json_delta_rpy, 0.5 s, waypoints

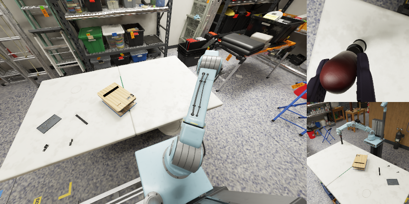R 468 -504 213, -40 -24 -88, -51 86 0, 34. Base. Camera 11 159 768, 59 -21 -78, -34 -94 0

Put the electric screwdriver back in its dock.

{"arm": {"position": {"x": 2.1, "y": 0.8, "z": -5.7}, "rotation": {"roll": 0.1, "pitch": -0.2, "yaw": -0.2}, "grip": 0.35}, "base": {"forward": 0.0, "left": 0.5, "turn_left": 0.0}}
